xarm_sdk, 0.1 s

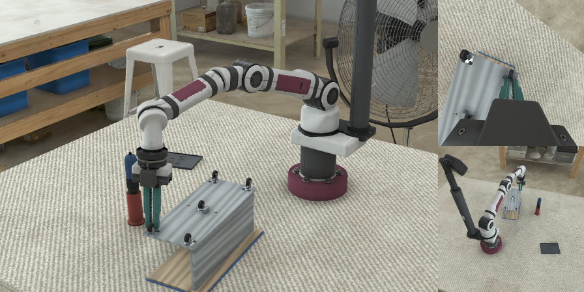R 587 -87 140, 15 4 -99, 45 -89 3, 6. Camera 1475 824 887, -71 -57 -41, -61 79 -3
arm.set_servo_cartesian([587.2, -86.9, 139.7, 178.3, -8.8, 27.2])
arm.set_gripper_position(65)

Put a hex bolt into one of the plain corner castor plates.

arm.set_servo_cartesian([586.3, -87.0, 141.7, 178.3, -8.8, 27.3])
arm.set_gripper_position(224)
